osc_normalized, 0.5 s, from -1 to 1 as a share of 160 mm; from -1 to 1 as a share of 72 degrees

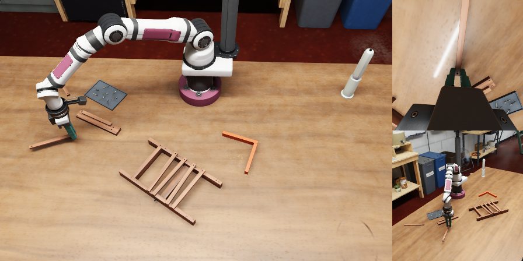R 249 -450 33, 0 0 -100, -92 -38 0, 13. Camera 903 62 1084, -55 -5 -84, -6 100 -3

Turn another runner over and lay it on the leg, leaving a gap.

[0.121, 0.088, 0.408, 0.057, -0.057, -0.119, 0.75]
